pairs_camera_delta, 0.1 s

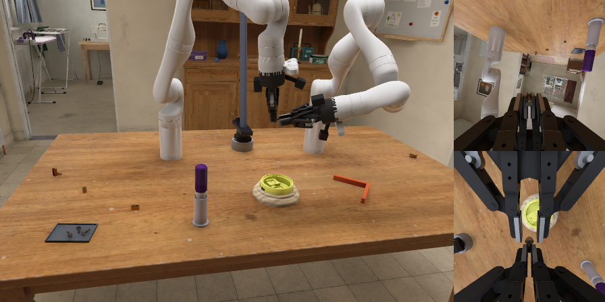R 145 -115 1012, 11 84 54, -15 55 -82, 4. L 189 -99 1015, -94 18 28, -14 54 -83, 20. Camera 578, 4 -92 -39

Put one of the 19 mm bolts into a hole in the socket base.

R: position x=+0 y=+0 z=+0 grip=-1 | L: position x=+0 y=+0 z=+0 grip=-20
